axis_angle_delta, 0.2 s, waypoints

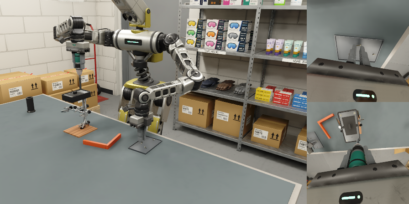R 454 -100 327, 1 -1 -100, 0 -100 1, 34. L 468 273 31, 0 1 -100, -98 18 0, 11. Base. Camera 1419 835 595, -83 -44 -33, -48 88 2

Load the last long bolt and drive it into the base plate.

right position: 0.0 0.0 0.1; gripper: 0.0
left position: 0.1 0.0 0.1; rotation: -0.03 0.01 -1.00 16.0; gripper: 1.4
